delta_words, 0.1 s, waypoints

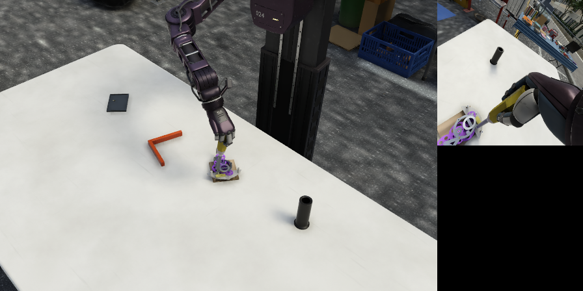R 27 959 1104, 1 99 14, 51 12 -85, 21, tips 13 12 104, 20 44 105, 6 47 105, -8 36 47, -18 35 42. Base. Camera 1164, 0 66 75, 100 -1 0

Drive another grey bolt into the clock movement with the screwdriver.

R right 0 tipaway 0 close 14t501513498i499496498m499492497r500500500l500499501 B500500500
